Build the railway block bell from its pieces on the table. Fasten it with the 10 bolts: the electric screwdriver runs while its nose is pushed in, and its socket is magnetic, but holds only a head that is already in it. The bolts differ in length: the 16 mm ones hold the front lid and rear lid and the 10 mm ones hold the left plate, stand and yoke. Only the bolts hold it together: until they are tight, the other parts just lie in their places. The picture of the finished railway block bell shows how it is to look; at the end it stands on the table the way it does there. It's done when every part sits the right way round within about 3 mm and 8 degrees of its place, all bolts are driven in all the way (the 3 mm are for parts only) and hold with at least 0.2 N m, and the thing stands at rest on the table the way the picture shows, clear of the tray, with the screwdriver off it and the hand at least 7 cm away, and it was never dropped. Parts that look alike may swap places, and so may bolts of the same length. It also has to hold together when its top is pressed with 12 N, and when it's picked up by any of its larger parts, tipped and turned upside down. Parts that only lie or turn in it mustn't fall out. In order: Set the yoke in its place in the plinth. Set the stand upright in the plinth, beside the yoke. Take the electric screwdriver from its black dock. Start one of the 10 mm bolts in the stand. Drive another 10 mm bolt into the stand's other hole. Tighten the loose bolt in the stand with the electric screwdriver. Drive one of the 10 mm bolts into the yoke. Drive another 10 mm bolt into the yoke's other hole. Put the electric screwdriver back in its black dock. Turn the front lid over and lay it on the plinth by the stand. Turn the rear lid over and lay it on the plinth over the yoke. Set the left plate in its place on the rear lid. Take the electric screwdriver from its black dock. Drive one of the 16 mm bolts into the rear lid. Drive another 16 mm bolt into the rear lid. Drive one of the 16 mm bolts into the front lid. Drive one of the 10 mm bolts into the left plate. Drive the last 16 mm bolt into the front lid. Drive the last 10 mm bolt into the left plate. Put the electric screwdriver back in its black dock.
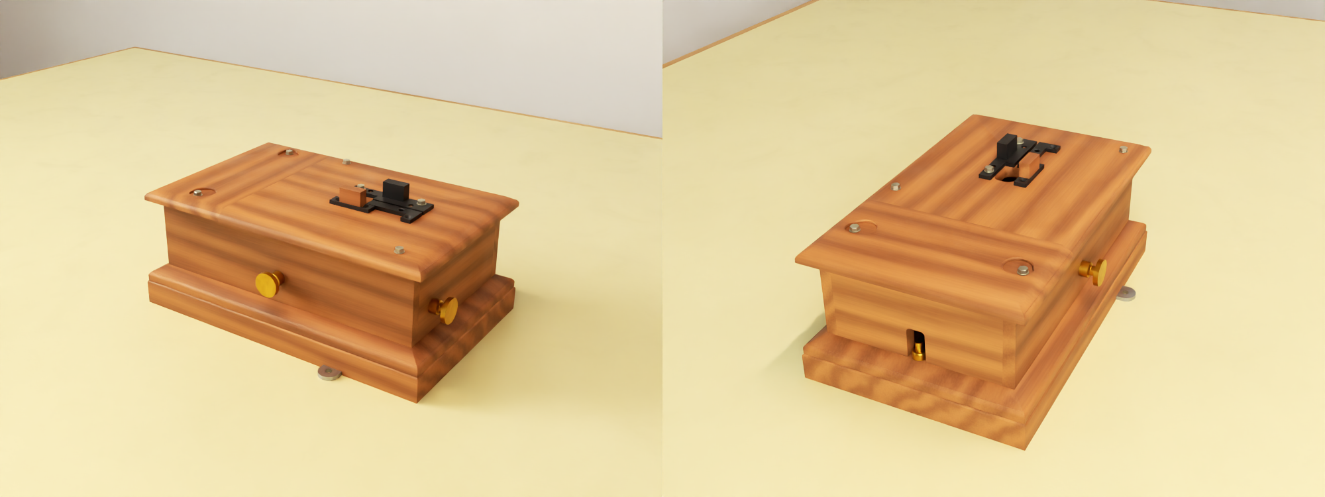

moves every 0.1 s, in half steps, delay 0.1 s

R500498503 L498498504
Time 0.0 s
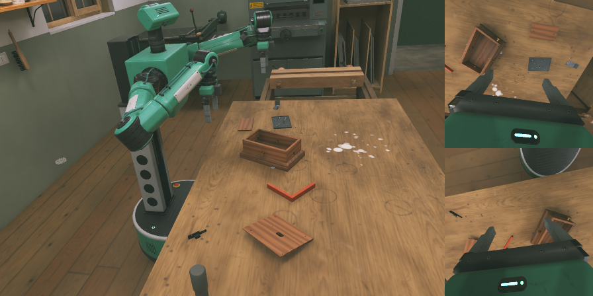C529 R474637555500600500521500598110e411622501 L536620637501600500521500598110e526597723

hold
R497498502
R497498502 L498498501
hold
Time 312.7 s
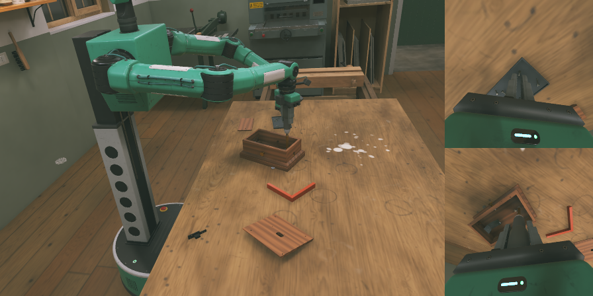C529 R550658571501600501547500412036e484590506 L564702661500600500413500451010e497607714

R497500495
hold
hold
hold
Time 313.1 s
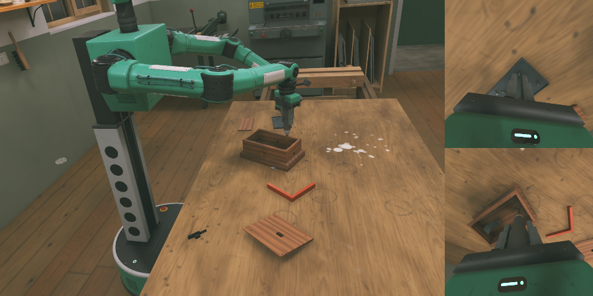C529 R550659571501600501547500412036e483590506 L564702661500600500413500451010e497607714

hold
Re501510504
hold
R496496498
hold
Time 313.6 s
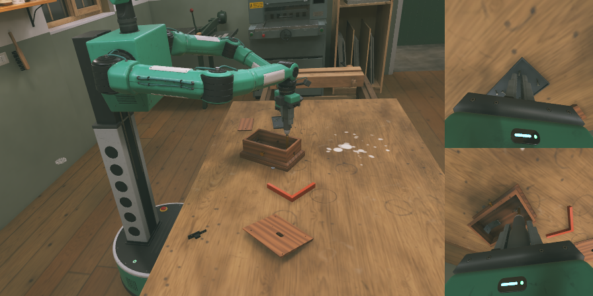C529 R550659571501600501547500412036e483591506 L564702662500600500413500451010e497607714

hold
hold
hold
hold
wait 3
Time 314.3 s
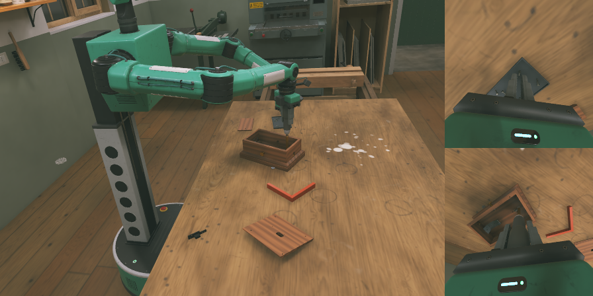C529 R550659571501600501547500412036e483591506 L564702662500600500413500451010e497607714

R496498498
R496500498
R496500498
R496496498
R497496500
hold
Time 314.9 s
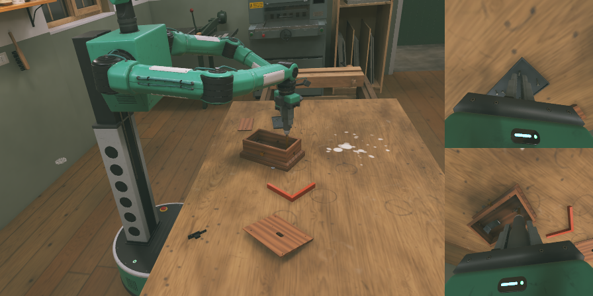C529 R550659571501600501547500412036e483591505 L564702662500600500413500451010e497607714

hold
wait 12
R499496498
R500498500
R498498501
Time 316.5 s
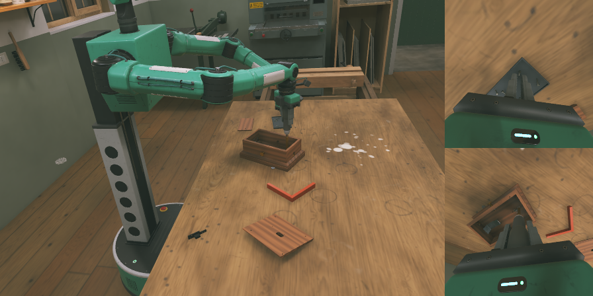C529 R550659571500600501547500412036e483591506 L564702662500600500413500451010e497607714

hold
R496500498
R495500496
R494500495
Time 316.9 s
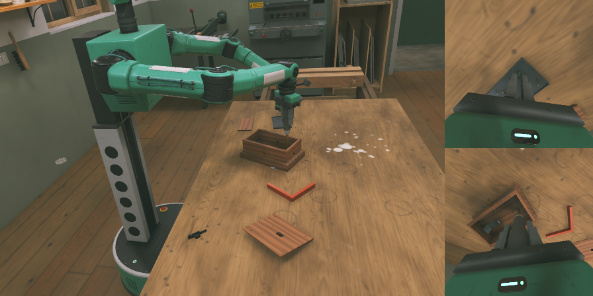C529 R550659571500600500547500412036e483591506 L564702662500600500413500451010e497607714

R497500495
R499500498
R501500502
R500500503
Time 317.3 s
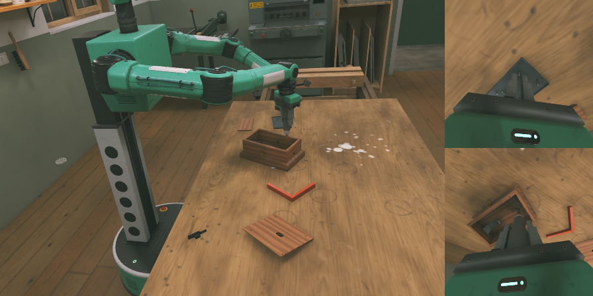C529 R550659571501600501547501412036e483591505 L564702662500600500413500451010e497607714

R497500502
R496500498
R495502496
R497504495
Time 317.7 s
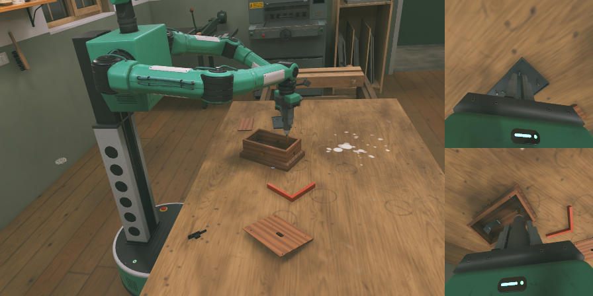C529 R550659571500600500547500412036e483591506 L564702662500600500413500451010e497607714

R497508495
R498510497
R496510498
hold
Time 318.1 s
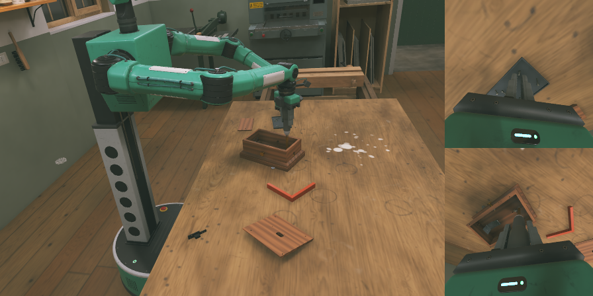C529 R550660571501600501547501412036e483592505 L564702662500600500413500451010e497607714

hold
hold
hold
hold
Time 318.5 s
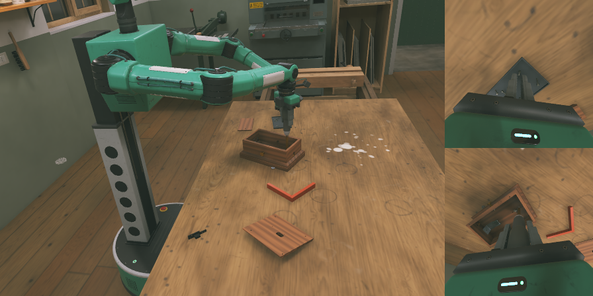C529 R550660571501600501547500412036e483592505 L564702662500600500413500451010e497607714

hold
hold
hold
hold
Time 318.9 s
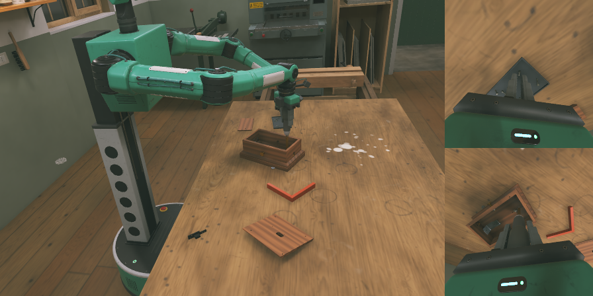C529 R550660571501600501547500412036e483592505 L564702662500600500413500451010e497608714

hold
hold
hold
hold
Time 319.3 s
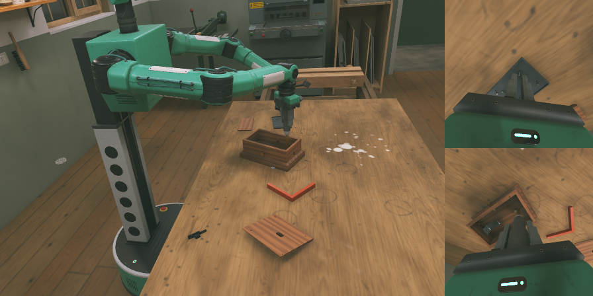C529 R550660571501600501547500412036e483592505 L564702661500600500413500451010e497607714

R496502498
R497498495
R497496495
hold
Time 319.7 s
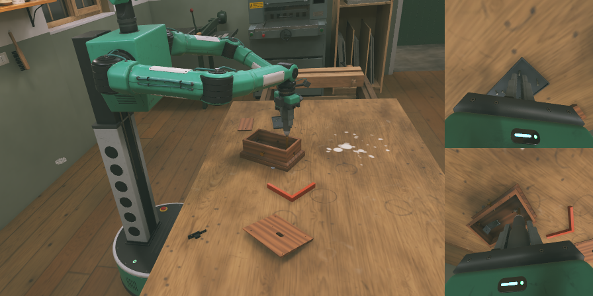C529 R550660571501600501547501412036e483592505 L564702662500600500413500451010e497607714

R496498498
hold
hold
hold
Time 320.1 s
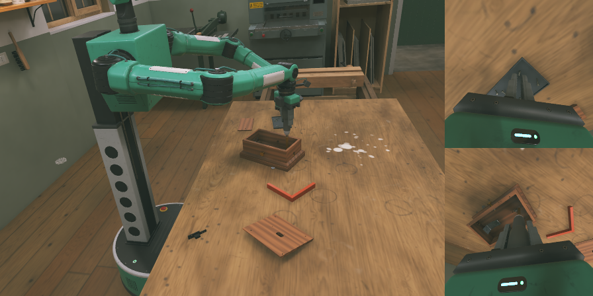C529 R550660570501600501547501412036e483591505 L564702662500600500413500451010e497607714

hold
hold
hold
hold
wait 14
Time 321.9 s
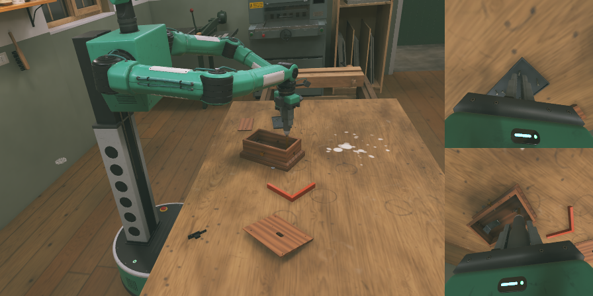C529 R550660570501600501547501412036e483591505 L564702662500600500413500451010e497607714

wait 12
R496500498 L497498500
R496504498 L497502500
R496506498 L496504501
R496508498 L497506500
R496510498 L497508500
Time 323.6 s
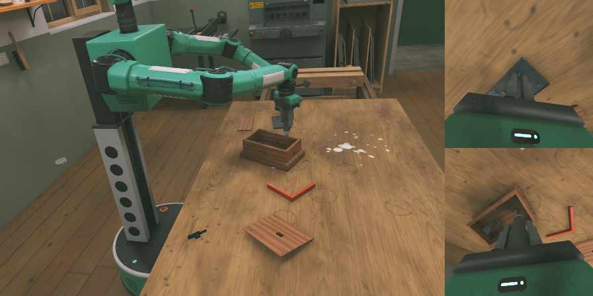C529 R550660570501600501547501412036e483592505 L564703662500600500413500451010e497608714

R496510498 L498510497
R497510500 L498506497
L499502498
hold
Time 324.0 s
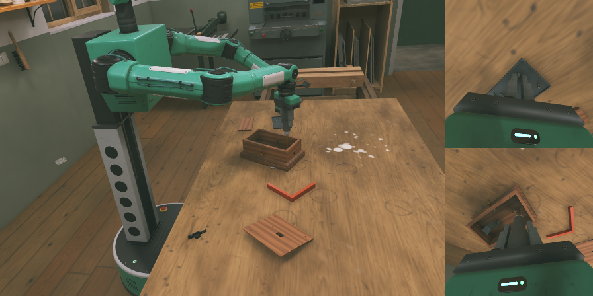C529 R550661571501600501547500412036e483592505 L564705661500600500413500451010e497609713

hold
R496508498 L499498498500500500490
hold
hold
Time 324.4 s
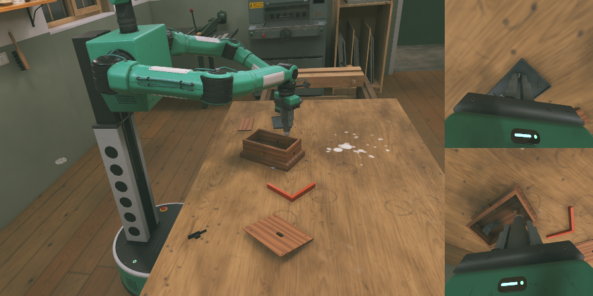C529 R550661571501600501547500412036e483592506 L564705662500600500413500451002e497609713

hold
hold
R499508498
hold
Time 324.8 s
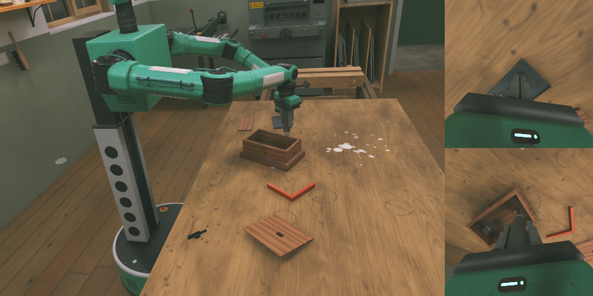C529 R550661571501600501547500412036e483592506 L564705662500600500413500451002e497609713

hold
hold
hold
hold
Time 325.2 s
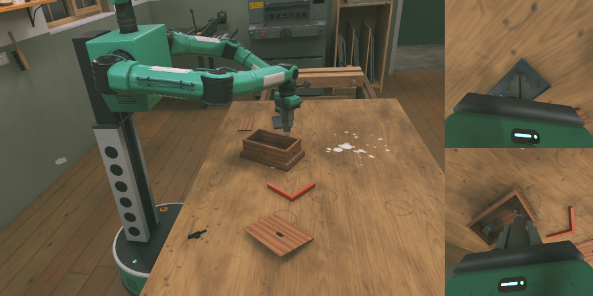C529 R550661571501600501547500412036e483592506 L564705662500600500413500451002e497609713

hold
hold
hold
hold
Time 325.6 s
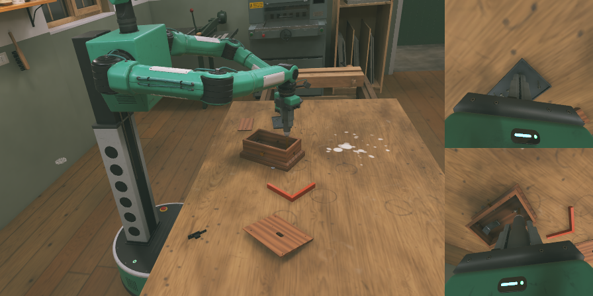C529 R550661571501600501547500412036e483592506 L564705662500600500413500451002e497609713

hold
hold
hold
hold
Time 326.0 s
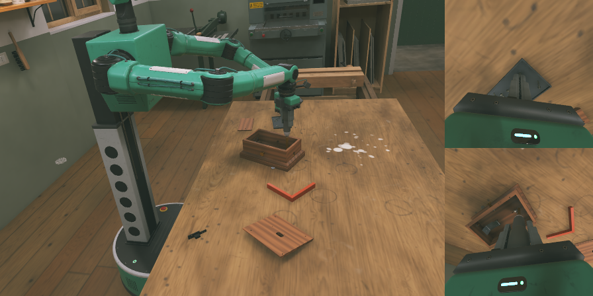C529 R550661571501600501547500412036e483592506 L564705662500600500413500451002e497609713

hold
hold
hold
hold
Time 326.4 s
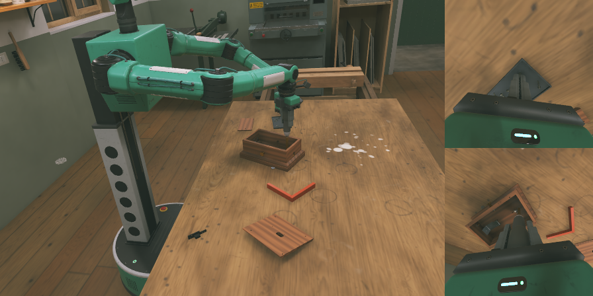C529 R550661571501600501547500412036e483592506 L564705662500600500413500451002e497609713

hold
hold
hold
hold
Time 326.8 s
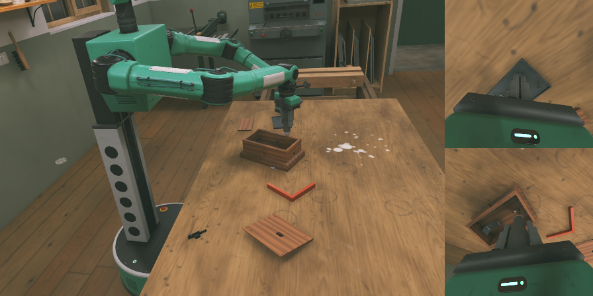C529 R550661571501600501547500412036e483592506 L564705662500600500413500451002e497609713

hold
hold
hold
hold
